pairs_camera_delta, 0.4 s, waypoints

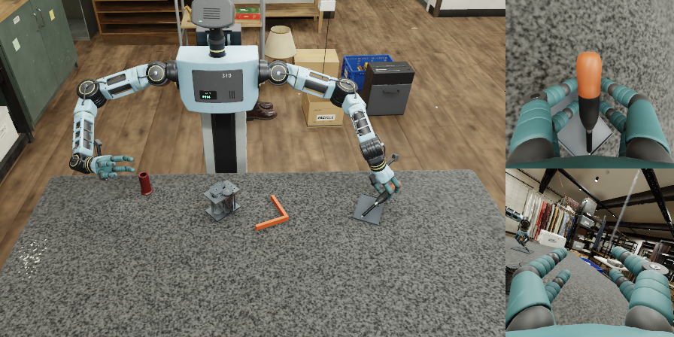R -440 -4 1402, 83 6 -55, -55 21 -81, 59, tips 19 -38 131, 19 37 131, -19 37 131, -19 -37 130. L 519 87 1589, 46 71 54, 45 34 -83, 24, tips 19 19 131, 19 -21 130, -19 -21 131, -19 19 130. Base. Camera 1146, 0 -77 -63

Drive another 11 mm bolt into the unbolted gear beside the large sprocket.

R: position x=+0 y=+0 z=+0 rotation rx=+0.0 ry=+0.1 rz=-0.1 grip=+1 thumb thumb_x=+0 thumb_y=+0 thumb_z=+0 index index_x=+0 index_y=+0 index_z=+0 middle middle_x=+0 middle_y=+0 middle_z=+0 ring ring_x=+0 ring_y=+0 ring_z=+0 | L: position x=-4 y=+2 z=-1 grip=-15 thumb thumb_x=+0 thumb_y=-24 thumb_z=-11 index index_x=-1 index_y=+36 index_z=-19 middle middle_x=-1 middle_y=+37 middle_z=-21 ring ring_x=-1 ring_y=-35 ring_z=-20
